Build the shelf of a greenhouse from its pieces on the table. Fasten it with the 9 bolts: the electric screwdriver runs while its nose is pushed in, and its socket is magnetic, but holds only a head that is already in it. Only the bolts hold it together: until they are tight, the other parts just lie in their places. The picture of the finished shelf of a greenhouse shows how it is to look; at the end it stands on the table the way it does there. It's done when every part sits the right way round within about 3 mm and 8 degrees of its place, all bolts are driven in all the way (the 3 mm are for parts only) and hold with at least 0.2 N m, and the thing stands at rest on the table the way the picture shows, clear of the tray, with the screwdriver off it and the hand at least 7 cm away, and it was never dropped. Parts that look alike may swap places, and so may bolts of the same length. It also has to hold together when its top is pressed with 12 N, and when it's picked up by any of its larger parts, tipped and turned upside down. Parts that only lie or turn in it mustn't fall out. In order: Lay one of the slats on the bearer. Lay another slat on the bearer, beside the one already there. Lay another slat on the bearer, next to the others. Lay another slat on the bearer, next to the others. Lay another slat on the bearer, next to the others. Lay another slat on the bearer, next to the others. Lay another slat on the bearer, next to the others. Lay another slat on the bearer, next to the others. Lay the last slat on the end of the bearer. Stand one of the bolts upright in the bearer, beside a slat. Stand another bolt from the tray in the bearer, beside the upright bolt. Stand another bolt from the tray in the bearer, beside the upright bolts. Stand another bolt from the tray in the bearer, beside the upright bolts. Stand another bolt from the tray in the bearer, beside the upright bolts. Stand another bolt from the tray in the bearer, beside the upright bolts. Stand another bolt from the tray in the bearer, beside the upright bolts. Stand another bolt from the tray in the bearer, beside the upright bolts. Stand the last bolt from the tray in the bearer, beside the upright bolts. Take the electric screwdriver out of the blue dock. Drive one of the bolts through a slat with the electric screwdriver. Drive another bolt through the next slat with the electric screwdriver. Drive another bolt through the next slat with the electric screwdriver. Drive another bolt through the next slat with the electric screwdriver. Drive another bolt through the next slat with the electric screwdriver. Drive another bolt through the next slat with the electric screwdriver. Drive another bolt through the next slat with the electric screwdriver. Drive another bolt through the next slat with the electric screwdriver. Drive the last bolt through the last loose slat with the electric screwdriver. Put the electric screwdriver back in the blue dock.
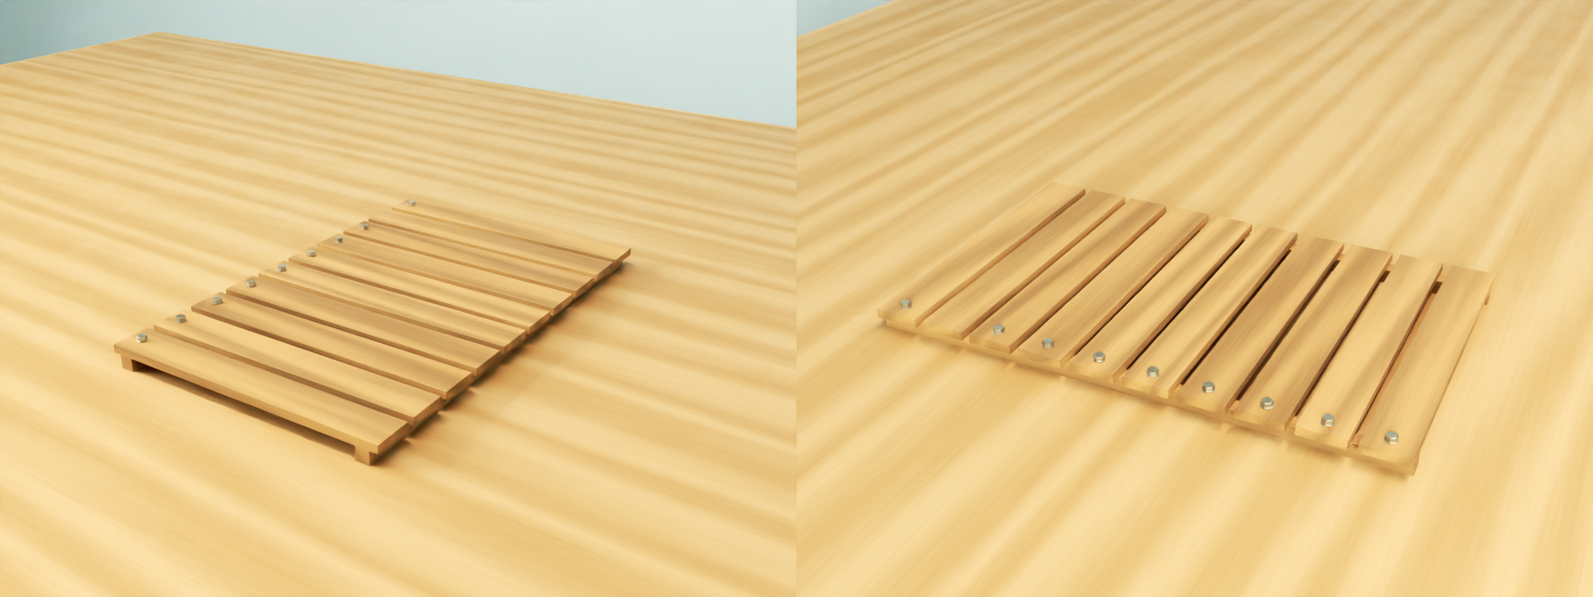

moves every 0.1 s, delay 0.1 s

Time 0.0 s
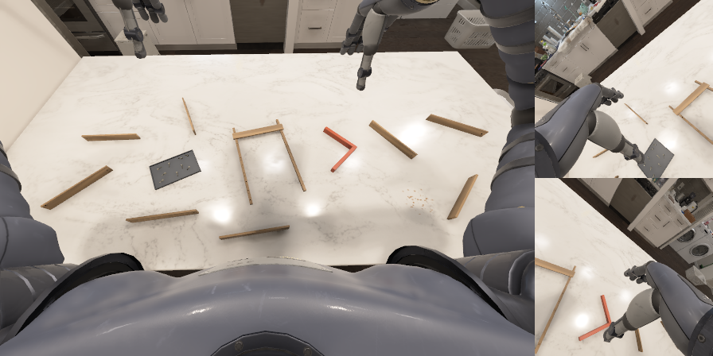C562 R543554341500600500497500600096t515488623i521606624m504606625r487607622l472604602e611549303 L451539339500600500503500400096t515512623i521394624m504394625r487393622l472396602e390540298

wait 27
R500498500 L500498500
R500492500e500492500 L500492500e500492500
R500484500e500484500 L500484500e500484500
R500477499e500477500 L500477499e499477500
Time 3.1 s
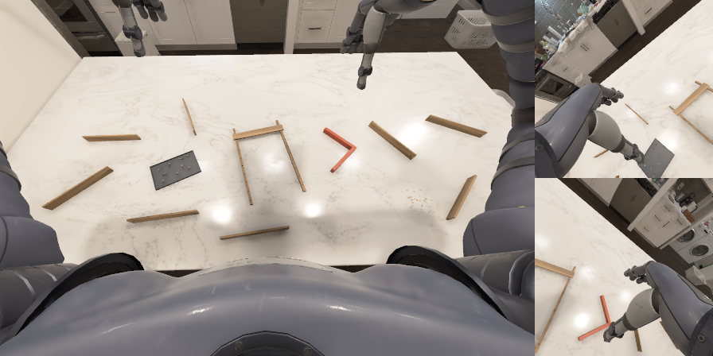C562 R543554341500600500497500600096t515488623i521606624m504606625r487607622l472604602e611550303 L451539339500600500503500400096t515512623i521394624m504394625r487393622l472396602e390541298

R500473499e500473500 L500473499e499473500
R500470500e500469500 L500470500e499469500
R500469500e501468500 L500469500e499468500
R500470500e501470500 L500470500e499470501
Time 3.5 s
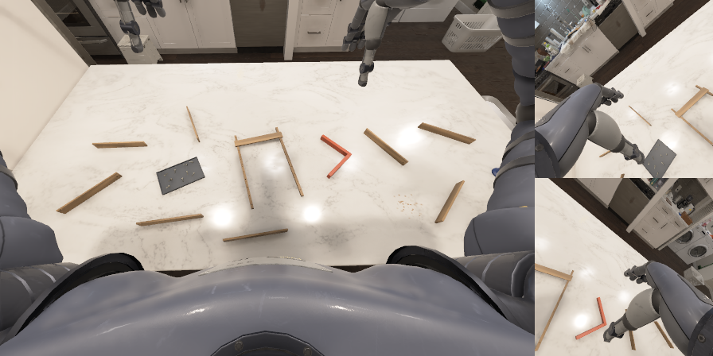C562 R543552342500600500497500600096t515488623i521606624m504606625r487607622l472604602e611549303 L451537339500600500503500400096t515512623i521394624m504394625r487393622l472396602e390539298

R500474500e500474500 L500474500e499473501
R500480500 L500480500e499479502
R500488500 L500488500
R500495500 L500495500
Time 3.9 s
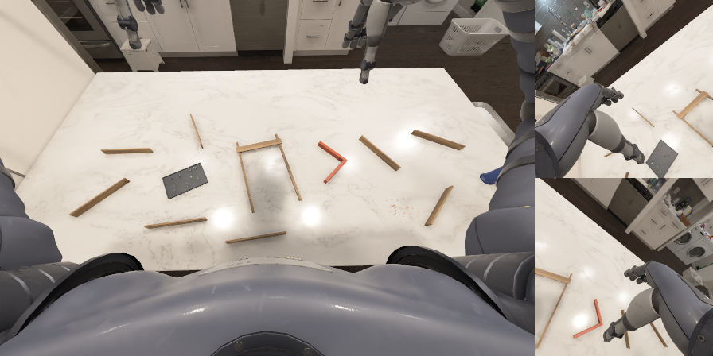C562 R543551342500600500497500600096t515488623i521606624m504606625r487607622l472604602e611547303 L451536339500600500503500400096t515512623i521394624m504394625r487393622l472396602e390538298

L500499500
hold
hold
hold
hold
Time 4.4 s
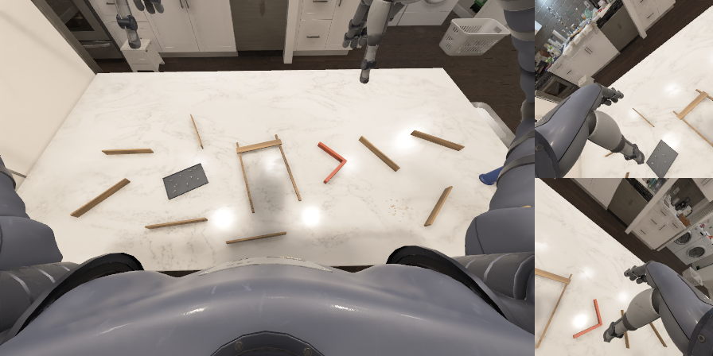C562 R543551341500600500497500600096t515488623i521606624m504606625r487607622l472604602e611546303 L451536339500600500503500400096t515512623i521394624m504394625r487393622l472396602e390537298

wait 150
B500500501
R498500500 L498500499 B500500507
R492500502500498500500 L493500497500498500500 B500500519
R484500505500496500500 L484500493500496500500e488498488 B500500532
R477499507500495500500 L477500490500495500500 B500500544
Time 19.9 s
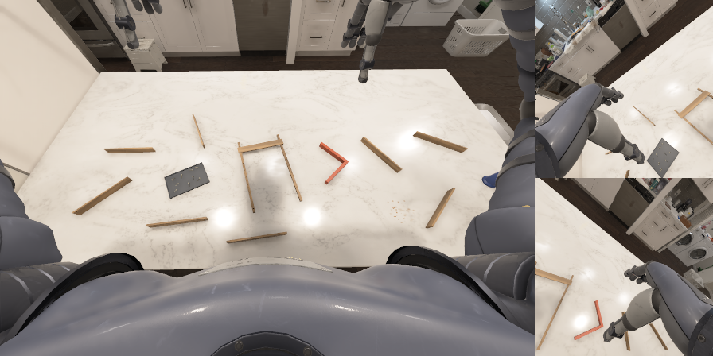C562 R541551342500600500495500600096t515488623i521606624m504606625r487607622l472604602e607546307 L449536338500600500505500400096t515512623i521394624m504394625r487393622l472396602e386537294

R474499506500495500500 L475500489500495500500e482497481 B500500554
R476500505500495499500 L478499489500495499500 B500500563
R481500504500495500500 L482499489500495500500e486497483 B500500570
R484500503501496500500 L486500491500496500500 B500500575
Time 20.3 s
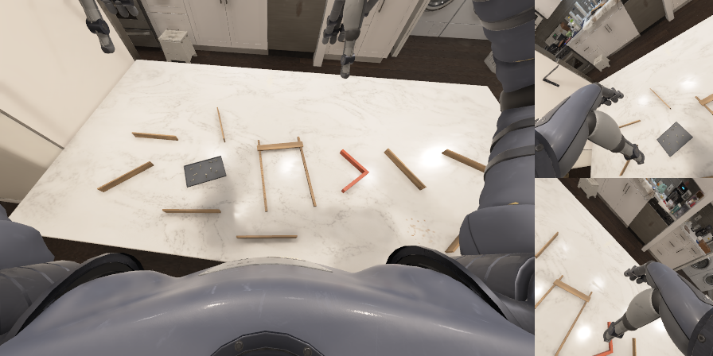C562 R533550344500600500489500599096t515488623i521606624m504606625r487607622l472604602e603545309 L441535334500600500512500401096t515512623i521394624m504394625r487393622l472396602e383536290

R487500503501497500500 L489500493500497500500 B500500578
R491500502500498500500 L492500495e494498492 B500500579
R495500501 L495500497500499500500 B500500578
R500500499 L499499499 B500500574
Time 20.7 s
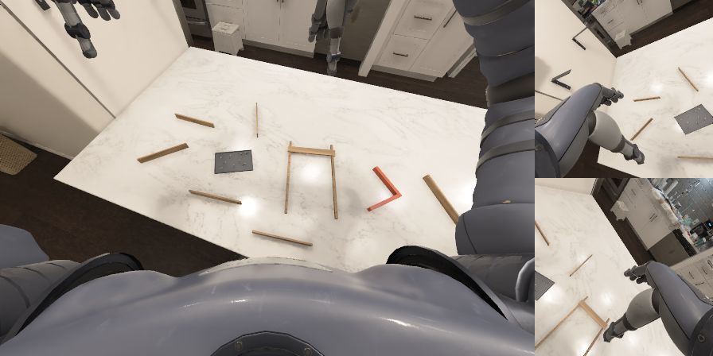C562 R527550346500600500484500599096t515488623i521606624m504606625r487607622l472604602e599544311 L436536331500600500516500401096t515512623i521394624m504394625r487393622l472396602e379535285

R505500498 L504499501500501500500 B500500568
R510499498500502500500 L509499504500502501500 B500500561
R513500497500503500500 L513500506500503501500 B500500552
R516500496500504500500 L515500508500504500500e511503514 B500500541
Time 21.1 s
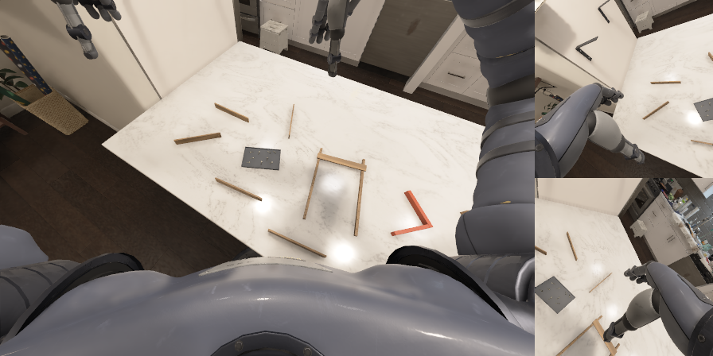C562 R528551346500600500485500599096t515488623i521606624m504606625r487607622l472604602e601544311 L437536332500600500515500401096t515512623i521394624m504394625r487393622l472396602e380535286

R520500495500505500500 L518500509500504500500 B500500529
R523500494500505501500 L522500510500505500500e516503519 B500500516
R525500493500505501500 L524499511500505500500
R524500493500505500500 L523500510500505500500
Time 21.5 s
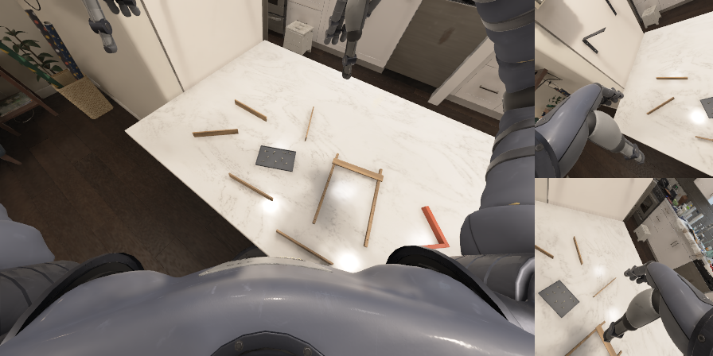C562 R536551344500600500491500600096t515488623i521606624m504606625r487607622l472604602e606545307 L444536336500600500509500400096t515512623i521394624m504394625r487393622l472396602e385536292

R517500495500504500500 L516500507500504500500
R508500497 L508500503e508503507
R502499498
R500499500
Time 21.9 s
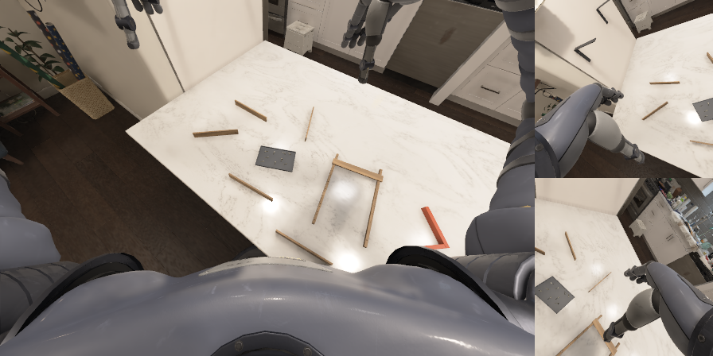C562 R543551342499600500497500600096t515488623i521606624m504606625r487607622l472604602e611546303 L451535339500600499503499400096t515512623i521394624m504394625r487393622l472396602e389536297

hold
hold
hold
hold
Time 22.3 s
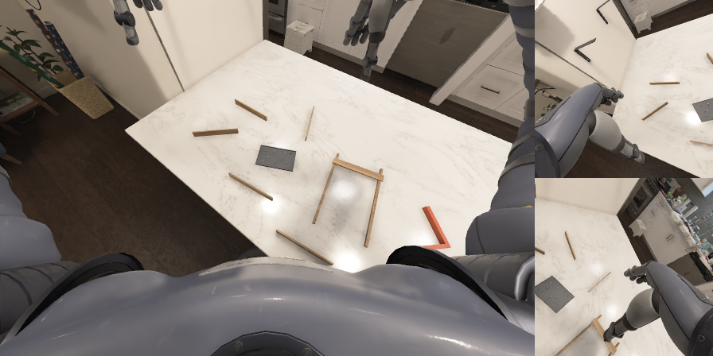C562 R543550342500600500497500600096t515488623i521606624m504606625r487607622l472604602e611545303 L451535339500600500503500400096t515512623i521394624m504394625r487393622l472396602e390535297

hold
hold
hold
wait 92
R501500499 L501500500 B500500496
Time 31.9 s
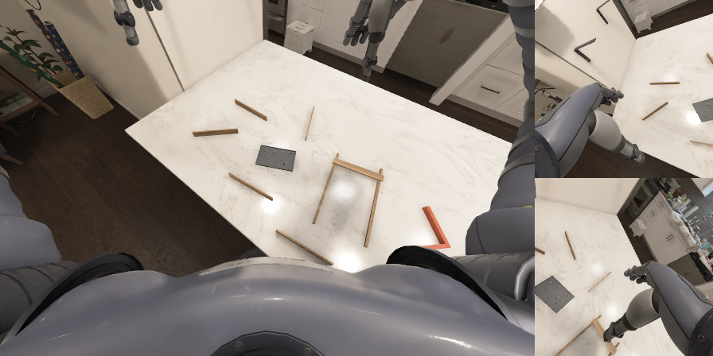C562 R543550342500600500497500600096t515488623i521606624m504606625r487607622l472604602e611545303 L451535339500600500503500400096t515512623i521394624m504394625r487393622l472396602e390535297

R504500498500501500500 L504500502500501500500 B500500489
R509500497500502500500 L509500504500502500500 B500500481
R514500496500503500500 L514500505500503500500 B500500473
R516500494500504500500 L516499505500504500500 B500500466
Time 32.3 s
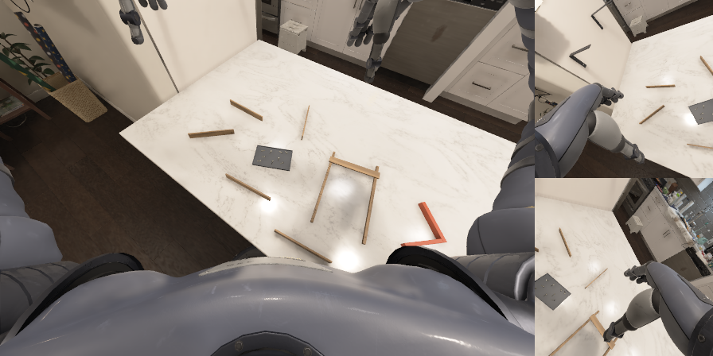C562 R547550340500600500499500600096t515488623i521606624m504606625r487607622l472604602e613545301 L454535340500600500501500400096t515512623i521394624m504394625r487393622l472396602e393535299

R516500494500504500500 L516499505500504500500 B500500459
R514500494500503500500 L515500504500503500500 B500500452
R513499494500503500500 L514500504500503500500 B500500446
R513499494500503500500 L514500504500503500500 B500500440
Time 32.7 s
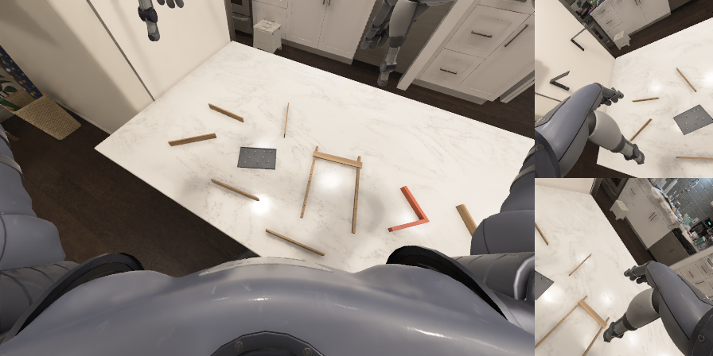C562 R552550338500600500504500600096t515488623i521606624m504606625r487607622l472604602e615546300 L460535342500600499496499400096t515512623i521394624m504394625r487393622l472396602e394535299

R513500494500503500500 L513500504501503500500 B500500435
R511500494500503500500 L512500503501503500500 B500500430
R510500494 L510499502500502500500 B500500426
R509500495500502500500 L509499502500502500500 B500500422
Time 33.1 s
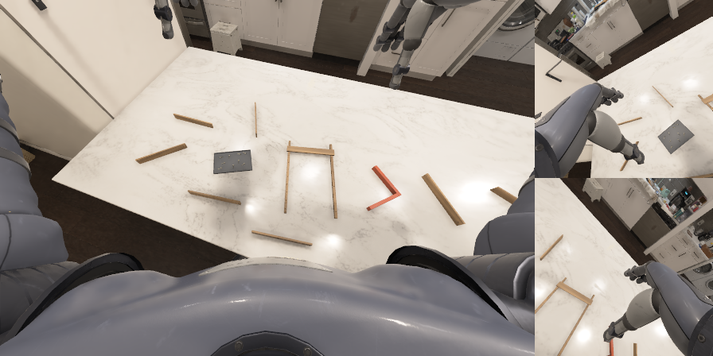C562 R557550336500600500508500600096t515488623i521606624m504606625r487607622l472604602e620546293 L465535344500600499492499400096t515512623i521394624m504394625r487393622l472396602e400534304

R508500496500502500500 L509499502500502500500 B500500419
R507499496500502500500 L508500501500502500500 B500500416
R505499497 L506500501 B500500415
R504500497500501500500 L504500500 B500500414
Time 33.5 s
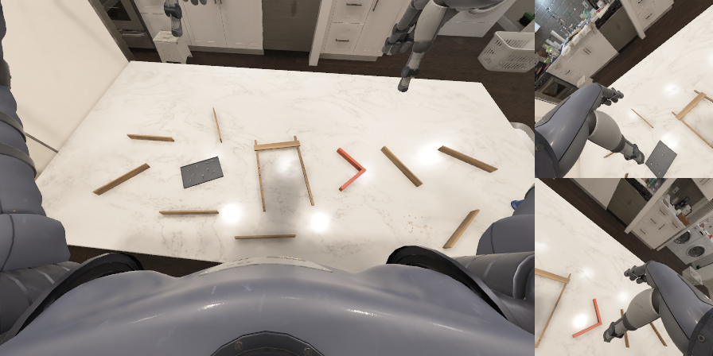C562 R560550334500600500511500599096t515488623i521606624m504606625r487607622l472604602e622546291 L468535345500600499489499401096t515512623i521394624m504394625r487393622l472396602e402534306

R502500498 L502500500 B500500414
B500500414
B500500416
R498500500 L498500499 B500500418
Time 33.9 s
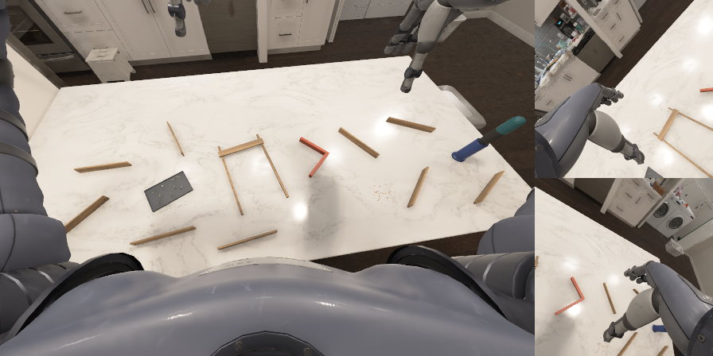C562 R561550334500600500511500599096t515488623i521606624m504606625r487607622l472604602e623546291 L469535345500600499489499401096t515512623i521394624m504394625r487393622l472396602e403534306

R497500501 L496500498 B500500421
R495500502500499500500 L494499498 B500500425
R494499502500498500500 L493499498500499500500 B500500429
R493499503500498500500 L492500498500498500500 B500500433
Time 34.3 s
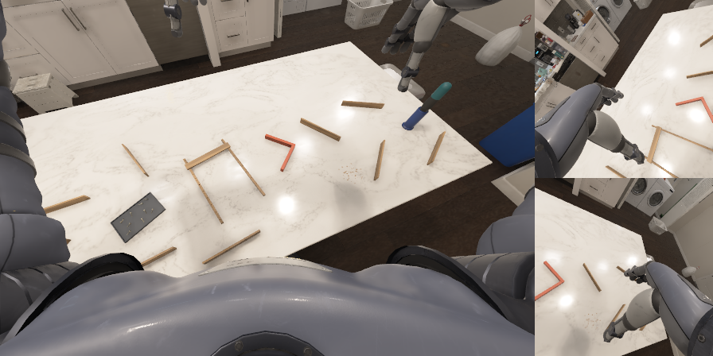C562 R559550335499600500510500599096t515488623i521606624m504606625r487607622l472604602e620546295 L467535345500600499489499401096t515512623i521394624m504394625r487393622l472396602e399534303

R492500504500498500500 L492500497500498500500 B500500438
R491500504500498500500 L491500497500498500500 B500500445
R489500505500498500500 L489500497500497500500 B500500451
R488499505500497500500 L487500496500497500500 B500500457
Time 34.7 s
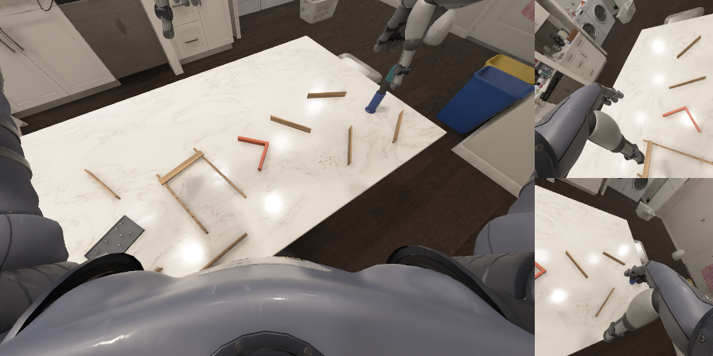C562 R555550337499600500507500600096t515488623i521606624m504606625r487607622l472604602e619546295 L463535344500600499493499400096t515512623i521394624m504394625r487393622l472396602e398535304

R487499505500497500500 L486500495500497500500 B500500464
R487500505500497500500 L486500495500497500500 B500500472
R485500506500497500500 L485500495500497500500 B500500480
R485500506501496500500 L484500495500496500500 B500500487
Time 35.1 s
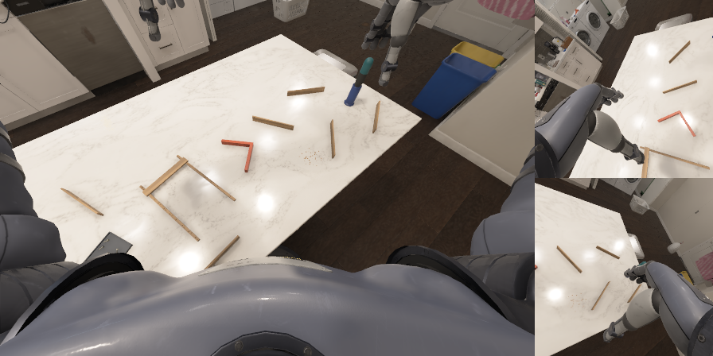C562 R551550339499600500503500600096t515488623i521606624m504606625r487607622l472604602e616546299 L458535342500600499497499400096t515512623i521394624m504394625r487393622l472396602e395535301

R484500506501496500500 L484500494500496500500
R486500505500497500500 L486500494500497500500
R489499504500498500500 L489499496500498500500
R493500502500498500500 L493500497500498500500
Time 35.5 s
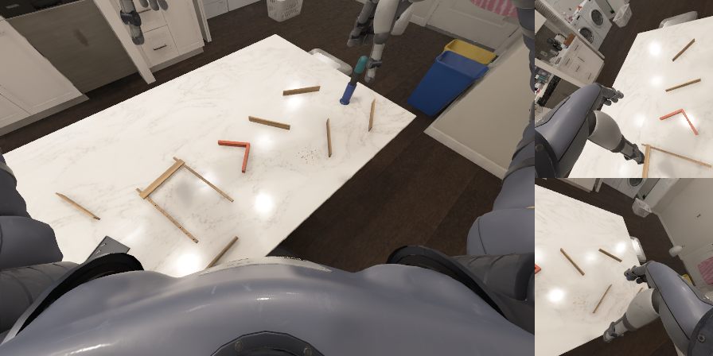C562 R545550341499600500498500600096t515488623i521606624m504606625r487607622l472604602e613545302 L452535340500600500502500400096t515512623i521394624m504394625r487393622l472396602e392536299

R497500501 L497500498
hold
hold
hold
hold
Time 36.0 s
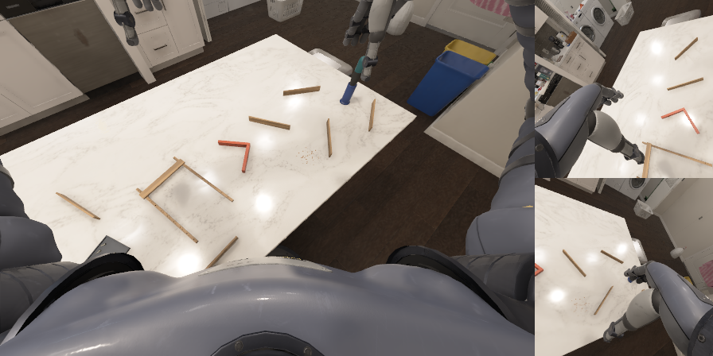C562 R543550342499600500496500600096t515488623i521606624m504606625r487607622l472604602e611545303 L451535339500600500504500400096t515512623i521394624m504394625r487393622l472396602e391536298

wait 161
R498501499499500501500
R495502498498500504500
R491504497497500508500
R487506495495500512500
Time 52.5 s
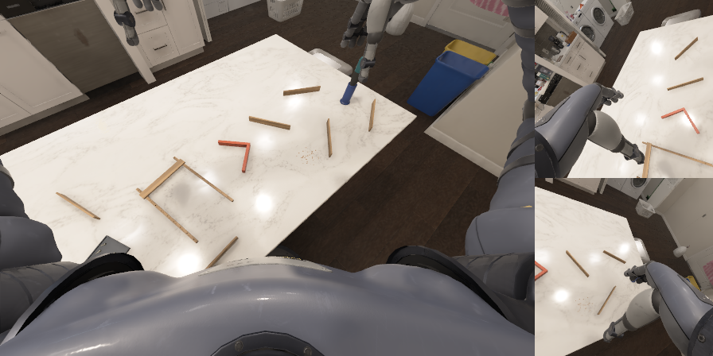C562 R542550341495600498496502600096t515488623i521606624m504606625r487607622l472604602e611546303 L451535339500600500504500400096t515512623i521394624m504394625r487393622l472396602e391536298

R483508491493500516500e505509496
R479507489491501520500
R476505486488502523500
R474503482485502526500e506516494
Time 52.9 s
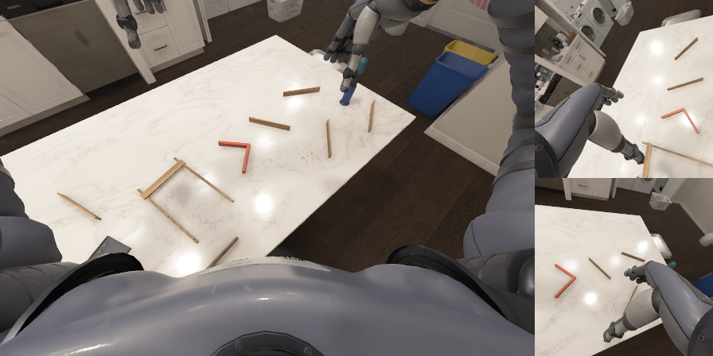C562 R531554336466593485495515599096t515488623i521606624m504606625r487607622l472604602e613553302 L451536339500600500503500400096t515512623i521394624m504394625r487393622l472396602e390537298

R473499480481503529500
R473493478477505532500e508519490
R474485476472507535500
R477478474467508536500e509521486
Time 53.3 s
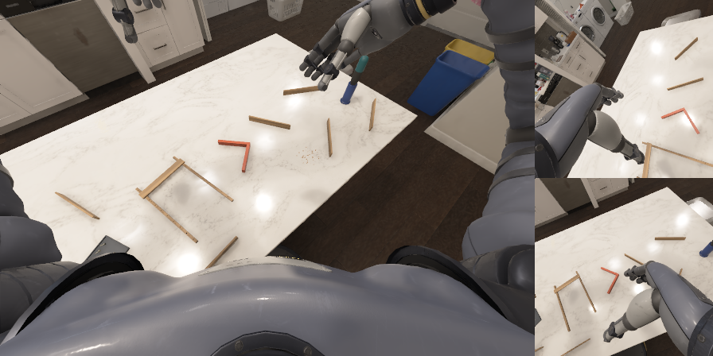C562 R520551327433566466490538592096t515488623i521606624m504606625r487607622l472604602e615558299 L451535339500600500504500400096t515512623i521394624m504394625r487393622l472396602e391536298

R482471476462509537500
R488463482458509538500
R497458488453509539500e511522481
R506453495448508538500
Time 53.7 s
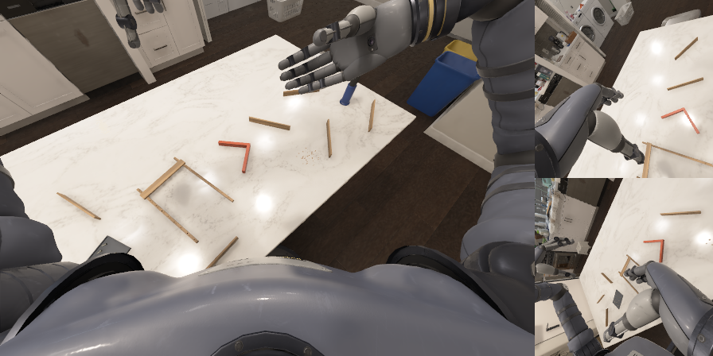C562 R512535317410498457470573561096t515488623i521606624m504606625r487607622l472604602e618567293 L451535339500600500504500400096t515512623i521394624m504394625r487393622l472396602e390536298

R516452504444506538500
R524454514443505538500
R532461523443504538500
R538468531444502538500
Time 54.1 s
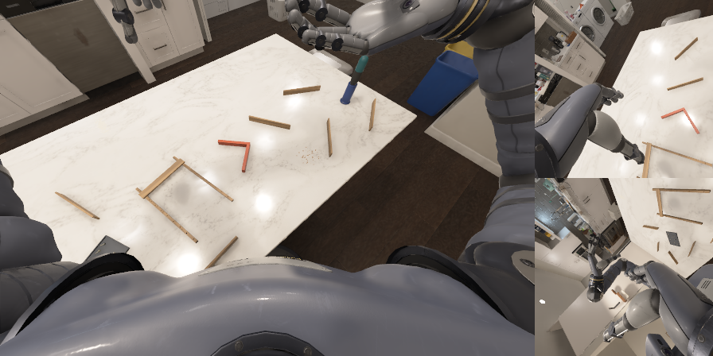C562 R522510324433426506426567495096t515488623i521606624m504606625r487607622l472604602e624575282 L451534339500600500504500400096t515512623i521394624m504394625r487393622l472396602e391536298

R543478538445502538500
R546489542447502537500
R547502544449503537500
R547514544451504536500
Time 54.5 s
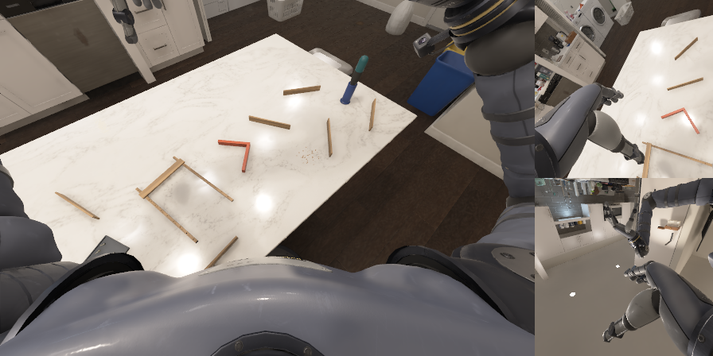C562 R540504341470427561406512468096t515488623i521606624m504606625r487607622l472604602e626579275 L451534339500600500504500400096t515512623i521394624m504394625r487393622l472396602e391536298

R546526541452505535500
R543538537453506533500e505503481
R539548530455507531500
R536556523456508530500
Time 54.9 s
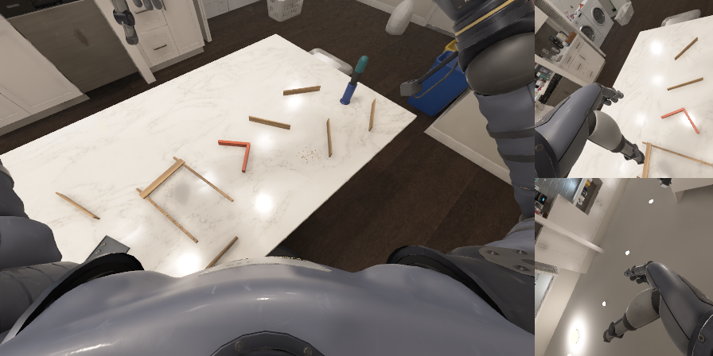C562 R560519359501479598415449490096t515488623i521606624m504606625r487607622l472604602e629580267 L451535339500600500503500400096t515512623i521394624m504394625r487393622l472396602e391536298

R533561515457510528500
R530563506458511526500
R528562496459512524500e506496485
R526559487461514522500
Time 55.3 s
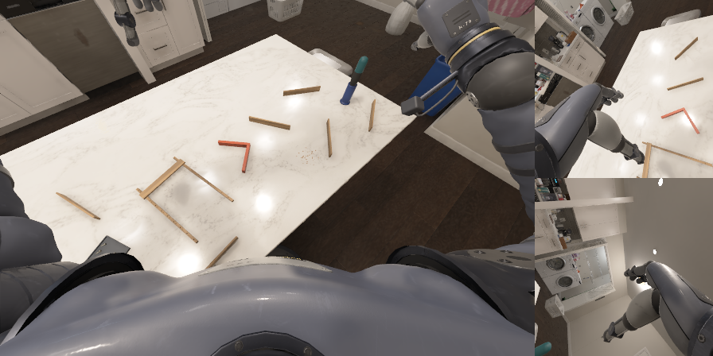C562 R575551363510549586447429547096t515488623i521606624m504606625r487607622l472604602e632580258 L451535339500600500504500400096t515512623i521394624m504394625r487393622l472396602e391536298

R524554481464515519500
R524547476466515517500
R524540472469516515500
R523531469472516512500
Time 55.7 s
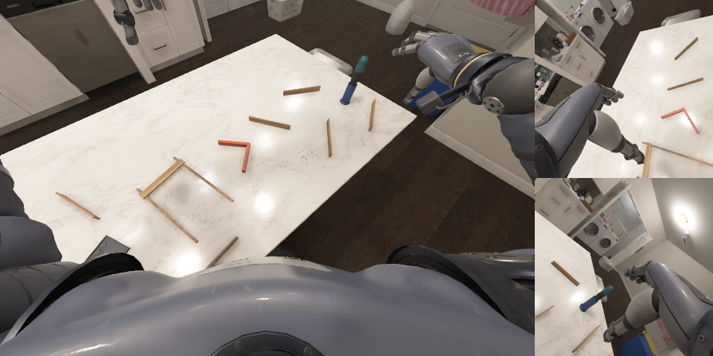C562 R586573352507587549478453586096t515488623i521606624m504606625r487607622l472604602e635576252 L451535339500600500504500400096t515512623i521394624m504394625r487393622l472396602e391536298

R522523469475516510500e505486489
R520515471479515507500e506482490
R517510474482513505500e506482492
R513505477485511504500e505484494
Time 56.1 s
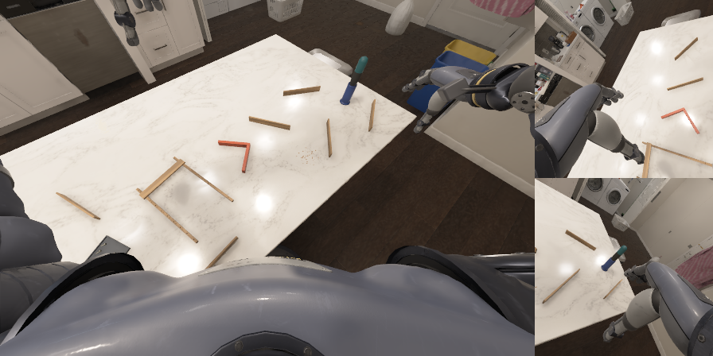C562 R593581340504598521500479598096t515488623i521606624m504606625r487607622l472604602e636573248 L451535339500600500504500400096t515512623i521394624m504394625r487393622l472396602e391536298

R510502481488510503500
R508501485490508502500e503486497
R506500488492506501500
R504499491495504501500e502490498
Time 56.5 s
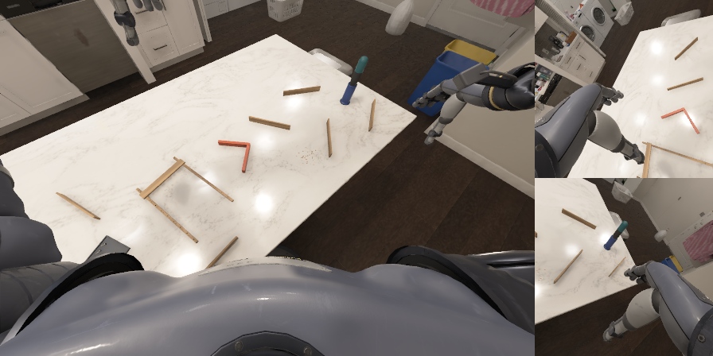C562 R597582332501600504514496599096t515488623i521606624m504606625r487607622l472604602e638568246 L451535339500600500503500400096t515512623i521394624m504394625r487393622l472396602e391536298

R503499495497503501500
R502500497
hold
hold
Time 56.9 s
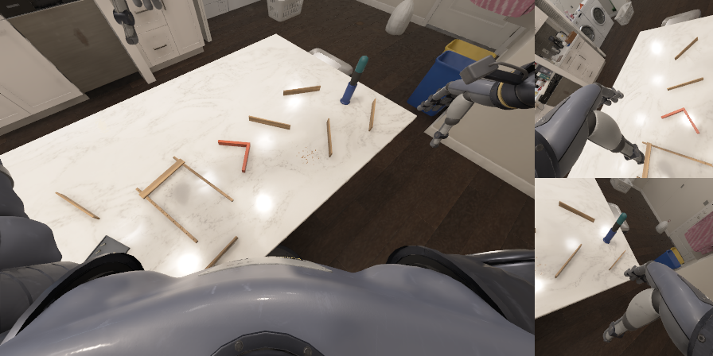C562 R598581329500600500518500598096t515488623i521606624m504606625r487607622l472604602e638565245 L451534339500600500504500400096t515512623i521394624m504394625r487393622l472396602e391536298

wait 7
Rm500498500
Ri498500500m500481499r500489501l500498501
Ri496500500m500456486r500458494l502476507
Ri495500500m502445462r502437467l506446496
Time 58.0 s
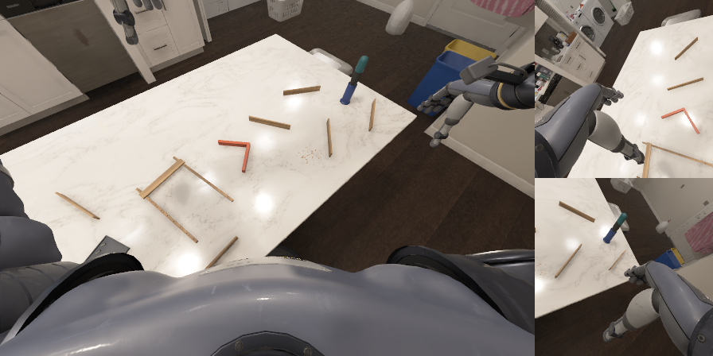C562 R598582329500600500518500598096t515488623i520606624m504593625r487599622l472602603e638565245 L451534339500600500504500400096t515512623i521394624m504394625r487393622l472396602e391536298

Rm502460456r503450448l507439468
Ri498500500m502483469l505462455
Rl501489465
Rm500499494l500500486
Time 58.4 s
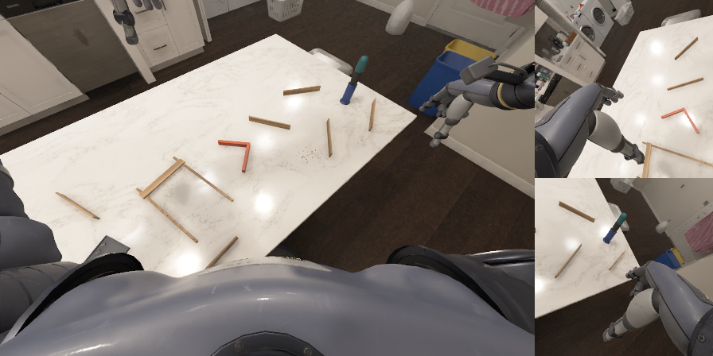C562 R598582329500600500518500598072t515488623i515605624m506544579r490540571l479538566e638565245 L451534339500600500504500400096t515512623i521394624m504394625r487393622l472396602e391536298

Rm500500496r500501495l501500495
Rm500500497l501501497
hold
hold
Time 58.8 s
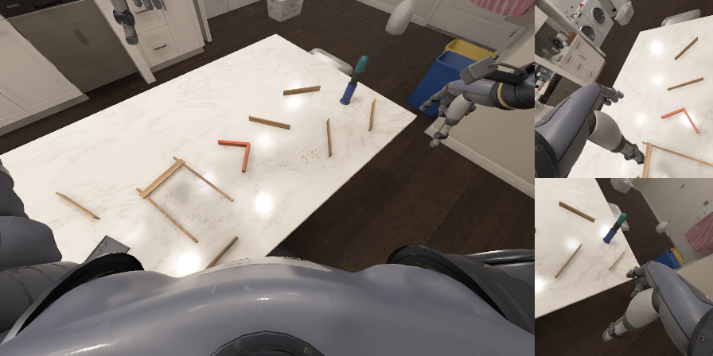C562 R598582329500600500518500598072t515488623i515606624m506543575r490541566l479539560e638565245 L451534339500600500504500400096t515512623i521394624m504394625r487393622l472396602e391536298

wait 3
R500502501499502501500
R501505502499504503500
R503508503498506505500e498508502
R504512504497509507500e497513503
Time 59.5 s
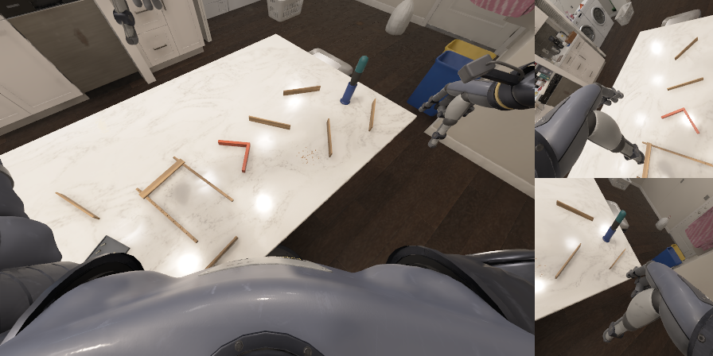C562 R599584330496600498523502597072t515488623i515606624m506543575r490541566l479539560e638566246 L451535339500600500504500400096t515512623i521394624m504394625r487393622l472396602e391536298

R504516505497511508500e497514505
R503520506496513510500e496515506
R502523508494515511500e495517508
R500525510494516512500e493517511
